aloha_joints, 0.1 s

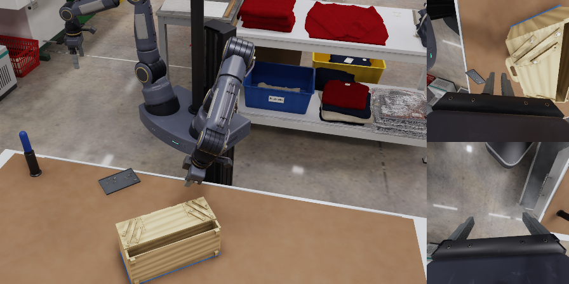R joints 81 -11 28 102 -7 72 -7, 234 -488 312, 0 0 -100, 71 71 0, 110. L joints 21 16 -11 97 8 66 -86, 409 360 219, 6 -40 -92, 79 58 -20, 14. Torso joints 506. Base. Camera 1133 1082 1186, -60 -51 -62, -66 75 2
[0.365, 0.284, -0.184, 1.692, 0.140, 1.145, -1.504, 0.13, 1.420, -0.194, 0.488, 1.773, -0.123, 1.262, -0.118, 1.00, 0.506, 0.000, 0.000, 0.000]

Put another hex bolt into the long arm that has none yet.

[0.192, 0.308, -0.174, 1.717, 0.027, 1.155, -1.167, 0.09, 1.420, -0.194, 0.488, 1.773, -0.122, 1.263, -0.119, 1.00, 0.506, 0.000, 0.000, 0.000]
